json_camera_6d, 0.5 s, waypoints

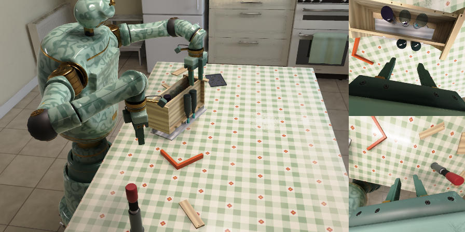R -117 74 1214, 4 84 54, 30 51 -81, 33. L 98 -162 1605, 5 84 53, 62 -44 65, 58. Base. Camera 1723, -4 -84 -54
{"right": {"position": [-0.117, 0.074, 1.214], "rotation": [0.953, -0.194, 0.233, 0.300, 0.508, -0.807], "gripper": 0.033}, "left": {"position": [0.098, -0.162, 1.605], "rotation": [-0.781, -0.302, 0.546, 0.623, -0.442, 0.646], "gripper": 0.058}, "base": [0.000, 0.000, 0.000]}

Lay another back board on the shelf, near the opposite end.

{"right": {"position": [-0.117, 0.073, 1.214], "rotation": [0.953, -0.193, 0.233, 0.300, 0.507, -0.808], "gripper": 0.033}, "left": {"position": [0.050, -0.254, 1.765], "rotation": [-0.702, -0.362, 0.613, 0.711, -0.403, 0.576], "gripper": 0.058}, "base": [0.000, 0.000, 0.000]}
